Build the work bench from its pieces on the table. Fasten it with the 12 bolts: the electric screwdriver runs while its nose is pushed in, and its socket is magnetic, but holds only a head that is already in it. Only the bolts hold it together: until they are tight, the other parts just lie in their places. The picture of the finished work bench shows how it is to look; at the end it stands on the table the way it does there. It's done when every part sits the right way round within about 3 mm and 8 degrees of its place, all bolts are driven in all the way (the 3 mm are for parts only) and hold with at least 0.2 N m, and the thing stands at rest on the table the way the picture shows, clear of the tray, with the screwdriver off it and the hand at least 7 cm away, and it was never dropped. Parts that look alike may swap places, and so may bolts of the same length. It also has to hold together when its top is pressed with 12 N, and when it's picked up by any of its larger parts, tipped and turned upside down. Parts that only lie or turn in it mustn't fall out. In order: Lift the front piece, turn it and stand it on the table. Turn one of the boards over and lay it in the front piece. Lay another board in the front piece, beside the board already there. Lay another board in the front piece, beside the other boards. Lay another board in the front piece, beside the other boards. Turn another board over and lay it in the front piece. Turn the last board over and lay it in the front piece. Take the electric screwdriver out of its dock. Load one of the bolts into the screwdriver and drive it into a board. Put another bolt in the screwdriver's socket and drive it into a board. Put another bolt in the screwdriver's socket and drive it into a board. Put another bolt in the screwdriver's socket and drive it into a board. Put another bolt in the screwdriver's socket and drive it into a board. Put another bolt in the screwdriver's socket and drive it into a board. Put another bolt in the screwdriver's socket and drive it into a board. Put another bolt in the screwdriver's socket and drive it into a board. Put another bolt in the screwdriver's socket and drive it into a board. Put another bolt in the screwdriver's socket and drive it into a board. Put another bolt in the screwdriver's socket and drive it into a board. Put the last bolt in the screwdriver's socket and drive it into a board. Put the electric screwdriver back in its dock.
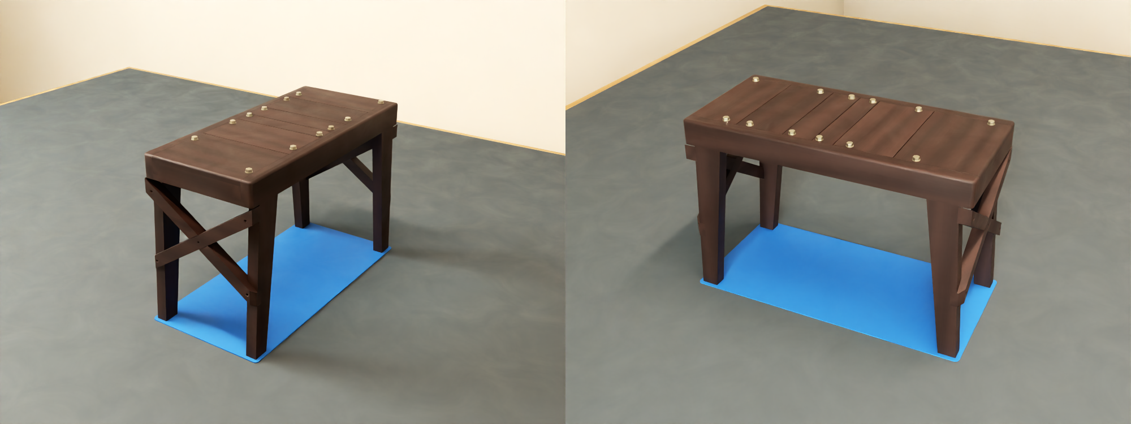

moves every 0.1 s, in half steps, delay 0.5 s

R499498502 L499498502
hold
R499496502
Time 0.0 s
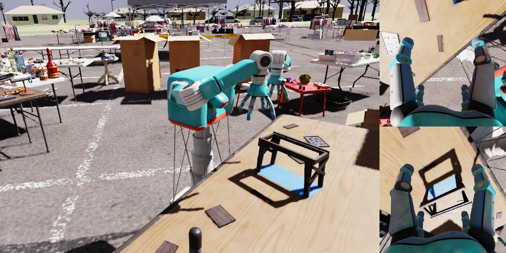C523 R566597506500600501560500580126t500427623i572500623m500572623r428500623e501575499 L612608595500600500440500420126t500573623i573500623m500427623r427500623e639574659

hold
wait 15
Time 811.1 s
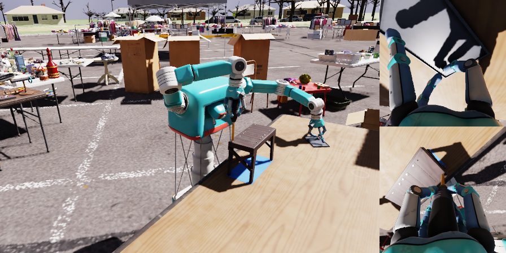C523 R546605527499600499419500559028t500480622i521500623m500521622r480500622e476564516 L697683627519598499402519504010t500512611i590500614m500488611r404500609e653618691

Rt501523487i467499478m504468479r530499481
Rt501523487i467499478m504468479r530499481
Rt501523487i467499478m504468479r530499481
Rt501523487i467499478m504468479r530499481
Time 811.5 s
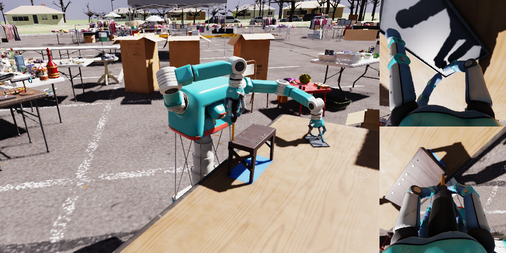C523 R546605527499600499419500559028t500480622i521500623m500521622r480500622e476564516 L697683628519598499402519504010t500512611i590500614m500488611r404500609e653618691

Rt501523487i467499478m504468479r530499481
Rt501523487i467499478m504468479r530499481 L500498500
Rt501523487i467499478m504468479r530499481 L500500500
Rt501523487i467499478m504468479r530499481 L498506499
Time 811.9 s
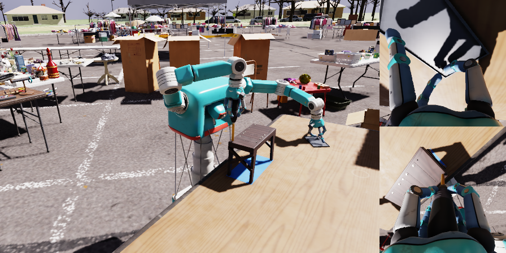C523 R546605527499600499419500559028t500480622i521500623m500521622r480500622e476564516 L697683628519598499402519504010t500512611i590500614m500488611r404500609e653618691

Rt501523487i467499478m504468479r530499481 L498510499
Rt501523487i467499478m504468479r530499481 L500512500
Rt501523487i467499478m504468479r530499481 L500510500
Rt501523487i467499478m504468479r530499481 L500506500t500495500i506500495m500505500
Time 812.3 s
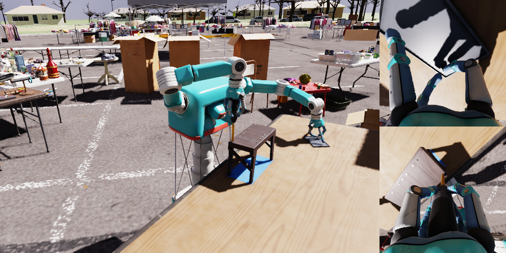C523 R546605527499600499419500559028t500480622i521500623m500521622r480500622e476564516 L697683627519598499402519504010t500512611i590500614m500488611r404500609e653618691

R498506499t501523487i467499478m504468479r530499481 Lt500496501
Rt501523487i467499478m504468479r530499481 L499502502502500501500t500496501
Rt501523487i467499478m504468479r530499481 Lt500496501m500505500
Rt501523487i467499478m504468479r530499481 Lt500496501m500505500
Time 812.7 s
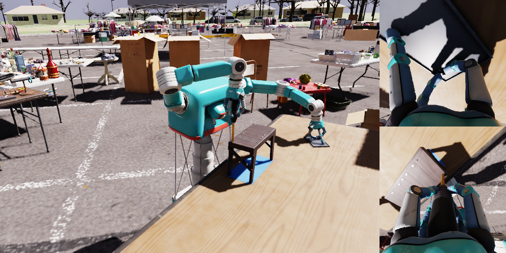C523 R546606527499600499419500559028t500480622i521500623m500521622r480500622e476564516 L697685627519598499402519504009t500512610i590500614m500488611r404500609e653620691

Rt501523487i467499478m504468479r530499481 L502500501t500501500m500502498
Rt501523487i467499478m504468479r530499481 Lt500500499i498500501m500505496r503500503
Rt501523487i467499478m504468479r530499481 Li496500503r505500504
Rt501523487i467499478m504468479r530499481 Lt500497499i495500504r505500504
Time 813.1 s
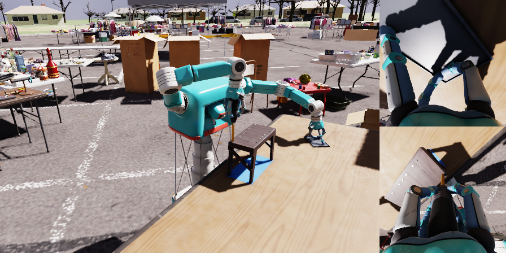C523 R546606527499600499419500559028t500480622i521500623m500521622r480500622e476564516 L697686627519598499402519504000t500506610i595500610m500493611r404500609e653620691

Rt501523487i467499478m504468479r530499481 Lr505500504
Rt501523487i467499478m504468479r530499481 Li498500502r505500504
Rt501523487i467499478m504468479r530499481 Lm500505497r506500504
Rt501523487i467499478m504468479r530499481 L499498504
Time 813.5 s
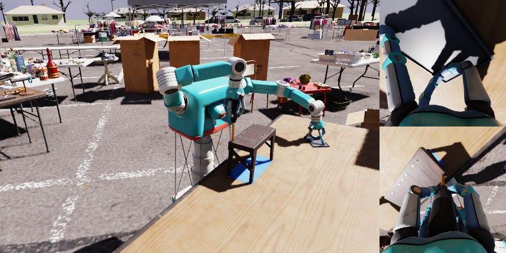C523 R546606527499600499419500559028t500480622i521500623m500521622r480500622e476564516 L697686627519598499402519504000t500506610i593500612m500494611r406500610e653620690

Rt501523487i467499478m504468479r530499481 L498494503
Rt501523487i467499478m504468480r530499481 L497490500500494503500r505500503
Rt501523487i467499478m504468480r530499481 L497486498498480506500
Rt501523487i467499478m504468480r530499481 L494486495496464509500
